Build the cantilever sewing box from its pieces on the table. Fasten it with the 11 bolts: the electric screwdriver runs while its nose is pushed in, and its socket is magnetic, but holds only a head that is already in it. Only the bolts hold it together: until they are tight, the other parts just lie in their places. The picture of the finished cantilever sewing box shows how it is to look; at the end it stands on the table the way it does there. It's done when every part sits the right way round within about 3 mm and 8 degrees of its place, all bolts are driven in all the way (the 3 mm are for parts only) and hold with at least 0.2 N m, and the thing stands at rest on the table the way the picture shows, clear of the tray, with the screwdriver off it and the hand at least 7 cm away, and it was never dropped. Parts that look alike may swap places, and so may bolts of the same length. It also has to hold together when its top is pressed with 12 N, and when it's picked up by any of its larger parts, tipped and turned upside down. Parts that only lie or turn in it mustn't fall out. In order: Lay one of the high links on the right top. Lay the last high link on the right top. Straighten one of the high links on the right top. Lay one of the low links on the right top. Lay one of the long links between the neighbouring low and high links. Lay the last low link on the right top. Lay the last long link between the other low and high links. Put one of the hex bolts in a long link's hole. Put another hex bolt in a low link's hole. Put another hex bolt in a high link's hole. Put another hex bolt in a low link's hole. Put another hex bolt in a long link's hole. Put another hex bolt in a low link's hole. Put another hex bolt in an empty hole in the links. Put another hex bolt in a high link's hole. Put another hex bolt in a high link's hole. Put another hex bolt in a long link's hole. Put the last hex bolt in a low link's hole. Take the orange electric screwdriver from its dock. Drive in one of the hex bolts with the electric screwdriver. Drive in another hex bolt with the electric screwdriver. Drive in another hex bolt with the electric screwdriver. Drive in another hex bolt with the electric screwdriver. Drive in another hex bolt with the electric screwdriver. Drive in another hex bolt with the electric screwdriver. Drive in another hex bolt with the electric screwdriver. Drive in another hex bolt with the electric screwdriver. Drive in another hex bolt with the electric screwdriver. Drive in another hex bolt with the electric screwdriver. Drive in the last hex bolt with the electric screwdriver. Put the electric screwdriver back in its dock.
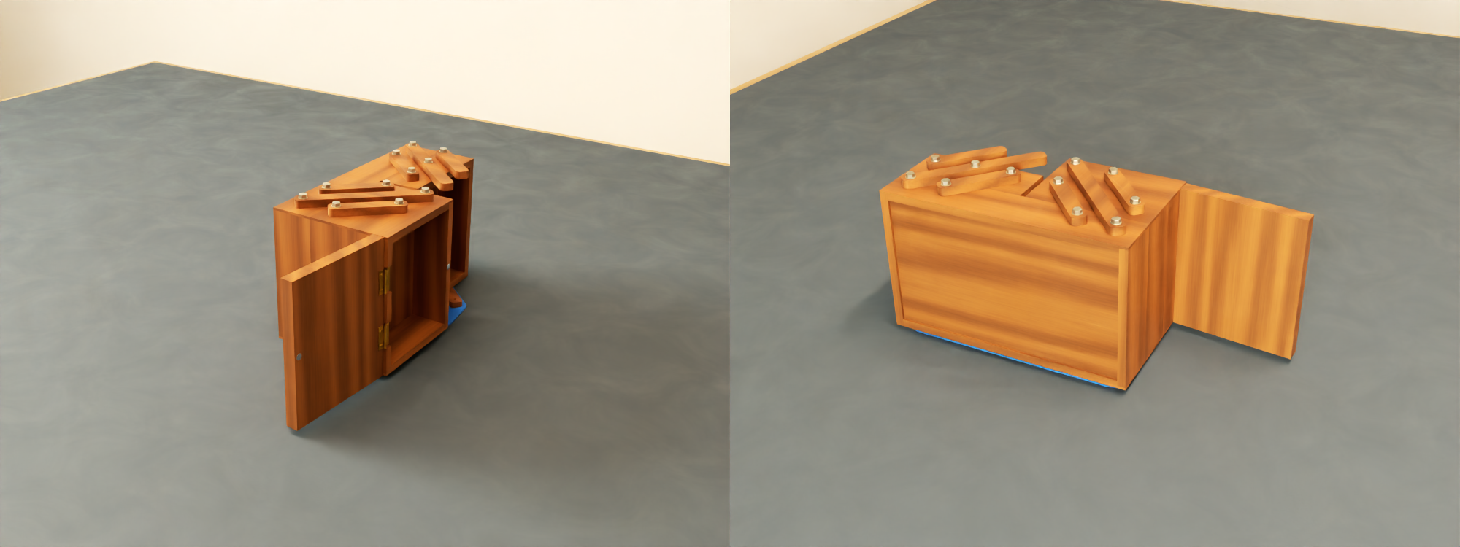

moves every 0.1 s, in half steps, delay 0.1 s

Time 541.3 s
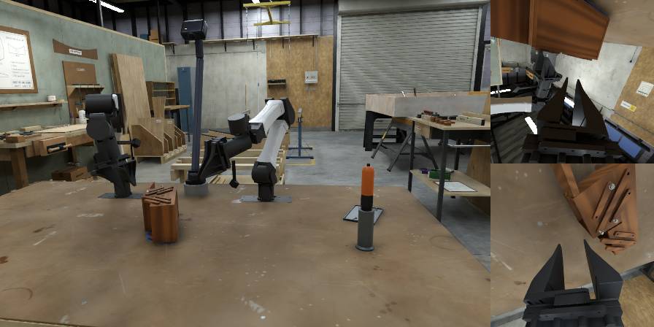C512 R412572503519597486596479483040 L469573507427534441564505423016

L668568512523448472500
L667566514525444472500
L668552512522444476500
L664536509520442478500
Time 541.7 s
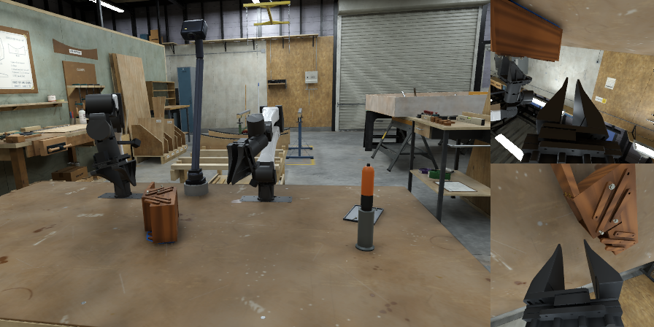C512 R412572503519597486596479483040 L495578505453544423586501448016

L662530509520442480500
L658526511522444484500
L656522510519446486500
L656516508517446488500
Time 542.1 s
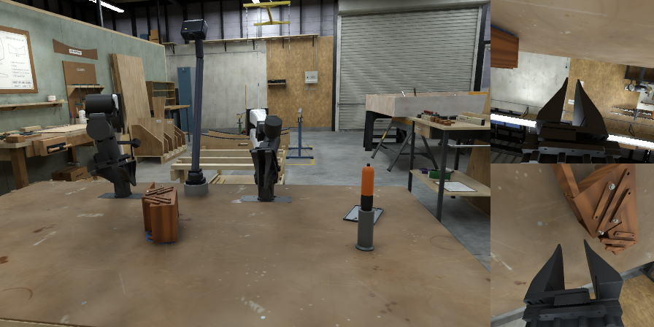C512 R412572503519597486596479483040 L519583506483554418598498479016

L654512508515452489500
L650508508511458493500
L652502508509460495500
L654502510508462497500
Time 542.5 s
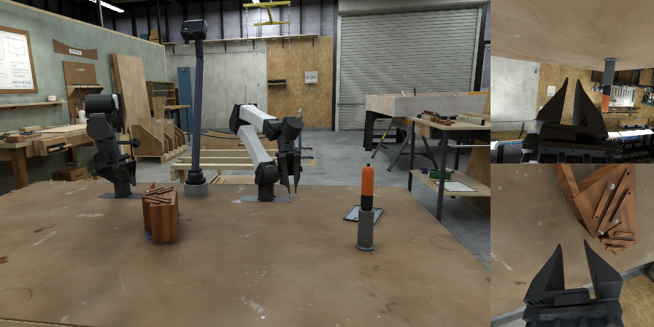C512 R412572503519597486596479483040 L539586508504562421600498503016

L656500512506466497500
L663502513506468497500
L667504514505470494500
L667508516505474494500
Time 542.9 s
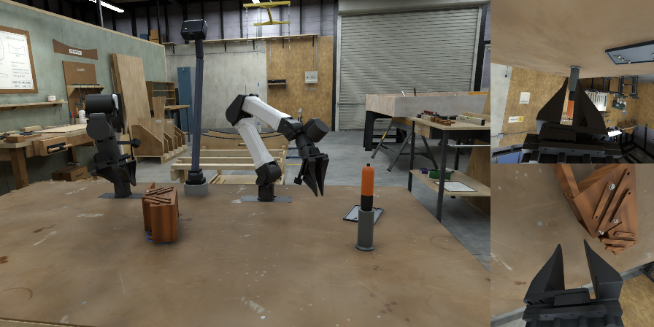C512 R412572503519597486596479483040 L564590514520569430596500527016

L663514517502476496500
L659520521502478496500
L647526520502482496500
L631530516500486496500
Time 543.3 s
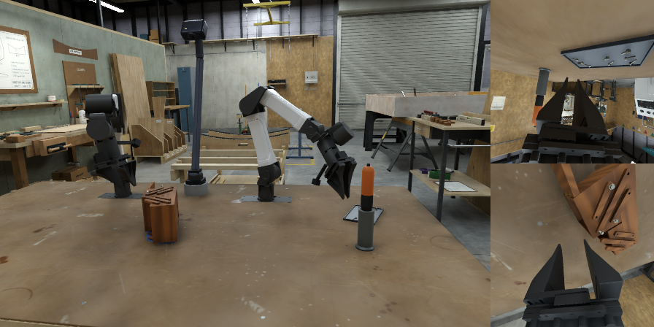C512 R412572503519597486596479483040 L582595518527572436592501539016

L604532510500490496500
L576530503
L542532500498500498500
L516534499500502500500
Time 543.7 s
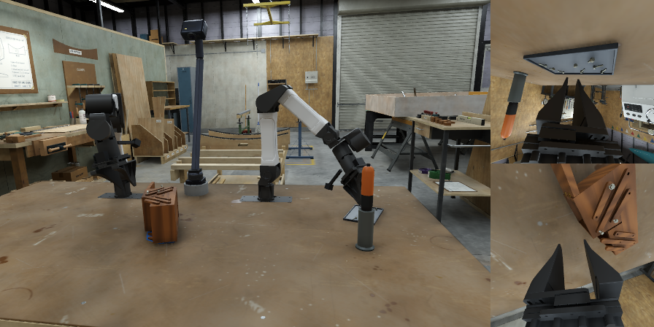C512 R412572503519597486596479483040 L593601521529574439589502545016

L504530500500502502500
L500524502
L496522502
hold
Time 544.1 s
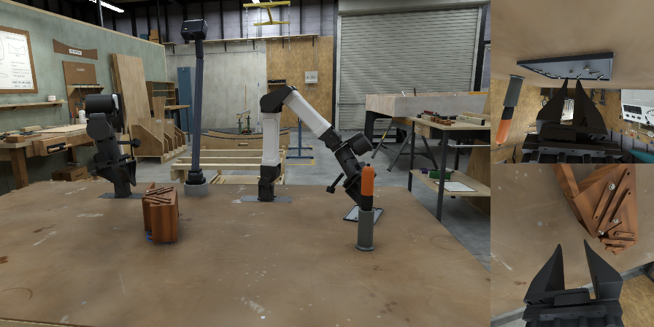C512 R412572503519597486596479483040 L593603520529574439589502545016

hold
hold
hold
hold
hold
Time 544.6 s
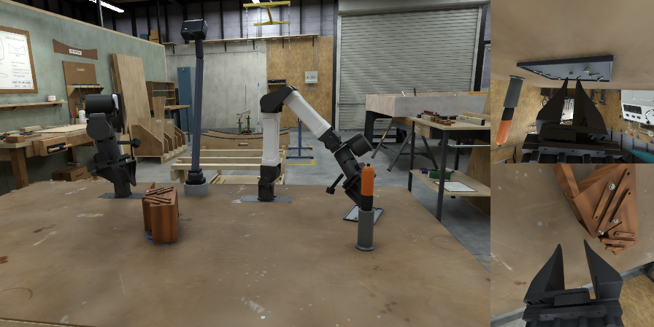C512 R412572503519597486596479483040 L593604520529574439589502545016

L496514504
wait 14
L496514504502502504500
L498516504502500504500
L498518504503500506500
L496520504
L496520502
L496518502
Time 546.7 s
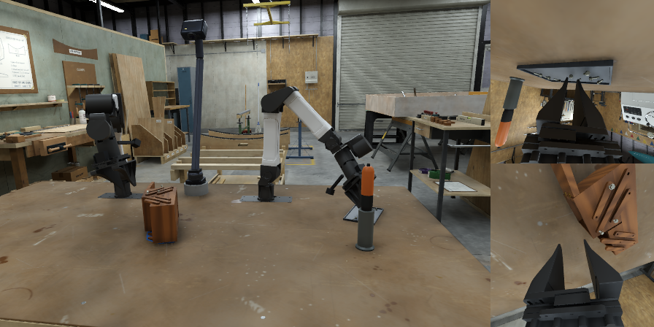C512 R412572503519597486596479483040 L593605521528575440589503545016

L498518502502500504500
L498518504
L498518504502500504500
L498516502502500504500
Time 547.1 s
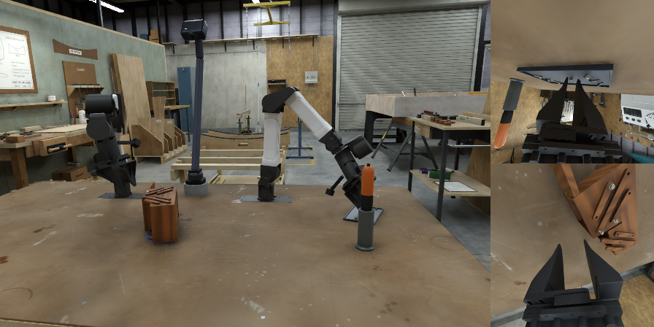C512 R412572503519597486596479483040 L593606521527575440589504545016

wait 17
L500512502
L502504500500500500500
L502498500500500500484
hold
L502498498
hold
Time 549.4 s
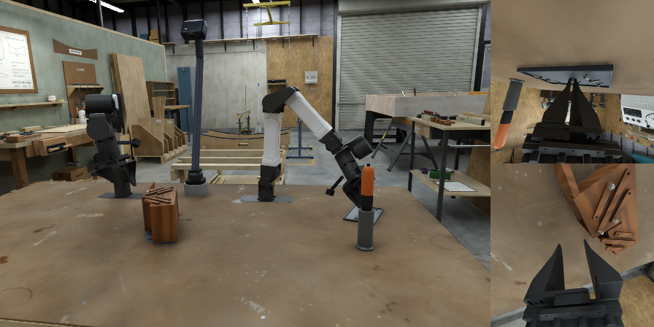C512 R412572503519597486596479483040 L593606521527575440589504545005

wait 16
L502498500
hold
hold
hold
hold
hold
hold
hold
hold
hold
hold
hold
hold
L502498500500500500500
hold
hold
L504490498498500498500
L506480497497500494500
L509472495497500492500
L509468495495500489500
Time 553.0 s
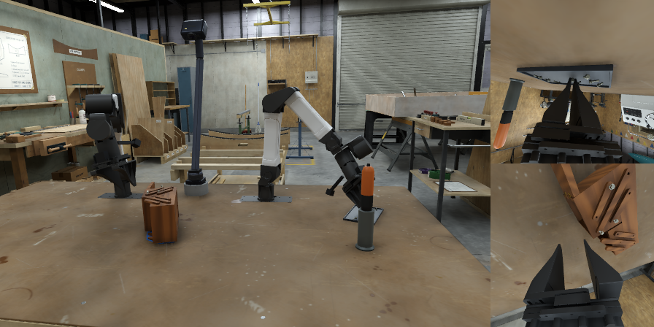C512 R412572503519597486596479483040 L593606520527575440589504545006

L502460498496496496500
L488458501495490508500
L454462502496486524500
L416464500496482540500
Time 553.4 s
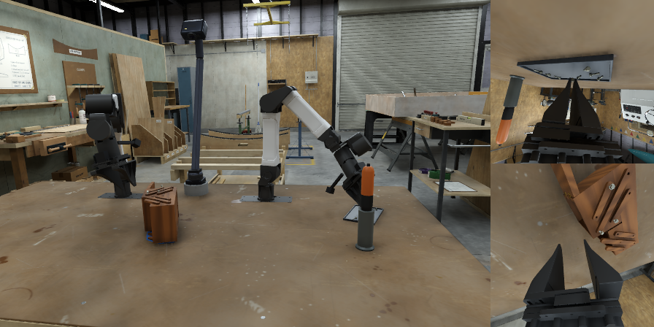C512 R412572503519597486596479483040 L592603520528574439589504546006

L382456497496478548500
L358446493493474554500
L336442489490470559500
L318448491492464566500
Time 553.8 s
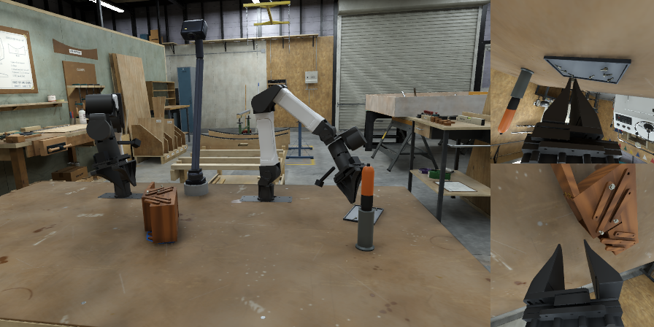C512 R412572503519597486596479483040 L579595519522576439583519553006

L306460496495462576500
L299466497498460582500
L303466498502458587500
L309464500506458589500
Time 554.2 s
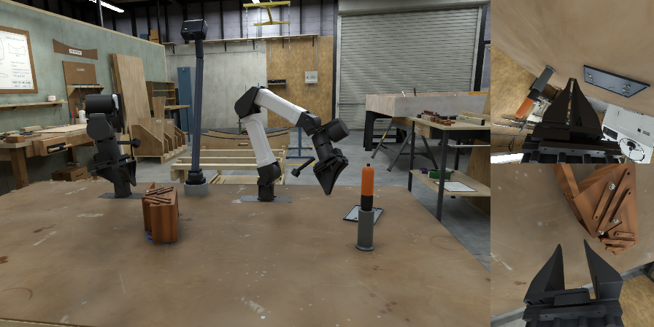C512 R412572503519597486596479483040 L553587516507578437564544562006

L313464501512458589500
L315466501518462590500
L321462497522466588500
L326456494526472585500
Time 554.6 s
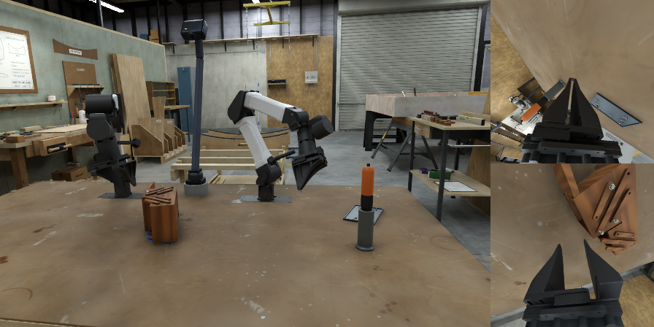C512 R412572503519597486596479483040 L533582514491579439543558569006

L330456492535476582500
L334458491543480578500
L338458491551486573500
L342454487556490565500
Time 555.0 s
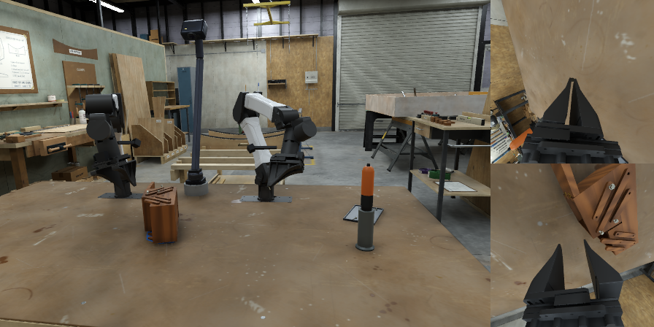C512 R412572503519597486596479483040 L510578514466581452523557579006

L344454488563492556500
L340454489568494548500
L340452491571496539500
L340452491572496529500
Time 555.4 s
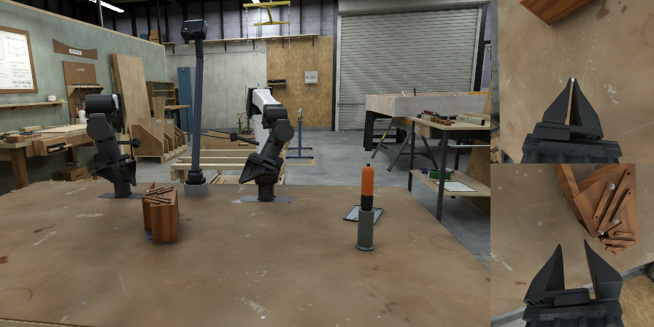C512 R412572503519597486596479483040 L485573513446581480517535592006

L342456491571496519500
L344460492569496510500
L346468490564496504500
L346476488556498499500
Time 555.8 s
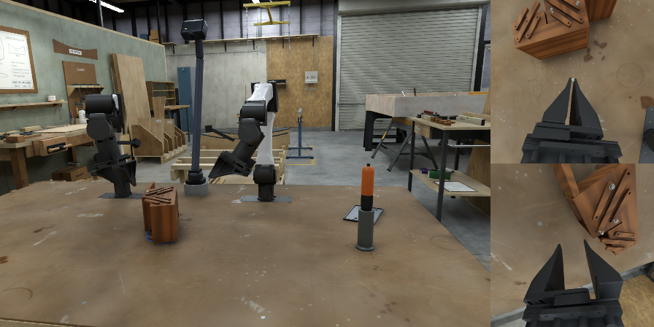C512 R412572503519597486596479483040 L465568512442581502521512597006

L355486482544500498500
L366494477530502501500
L389504480522502502500
L419516484516502501500
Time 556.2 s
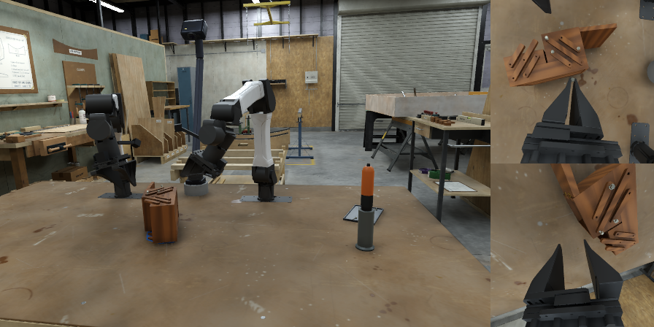C512 R412572503519597486596479483040 L446567510444581517525497597006

L448524493512500501500
L474534502512498499500
L487530505510496499500
L493526507
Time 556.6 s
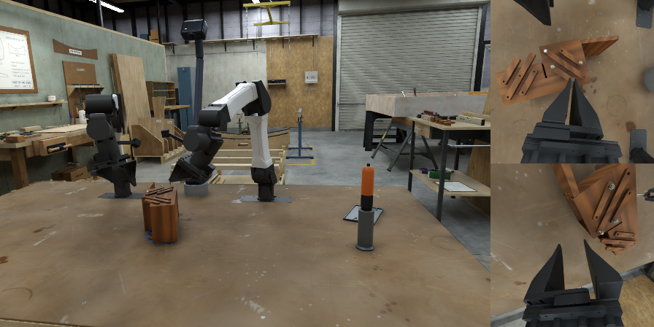C512 R412572503519597486596479483040 L441571509445581521526493596006

L497526510510498499500
hold
hold
hold
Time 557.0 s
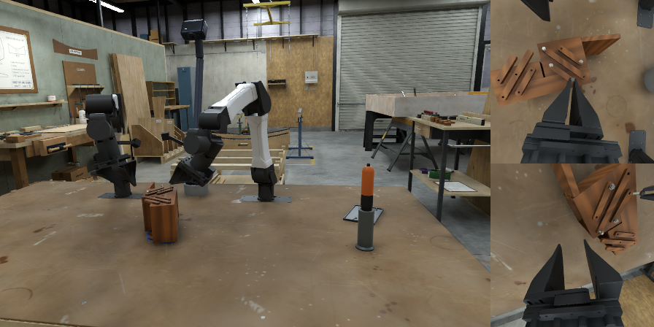C512 R412572503519597486596479483040 L441572510445581522525491596006

hold
hold
hold
hold
hold
hold
hold
hold
hold
hold
hold
hold
hold
hold
hold
L494510503
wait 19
L496514502
L498518498506500499500
L498522496506500497500
L498524496
L498520502508500497500
L501514510510500497500
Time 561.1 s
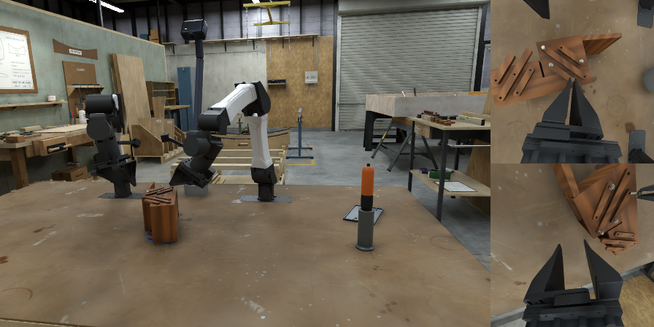C512 R412572503519597486596479483040 L441574510446581523525489596006

L497508506506500501500
L492506497502500502500
L491506493500500504500
hold
L496508500504500502500
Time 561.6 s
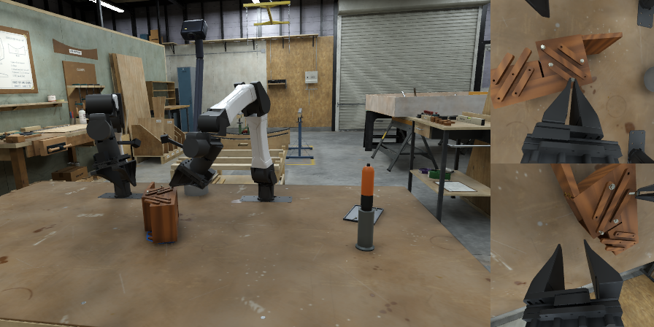C512 R412572503519597486596479483040 L441574510446581523525489596006

L503510512510500497500
L504512516514500497500
L504512518
L499510508510500499500
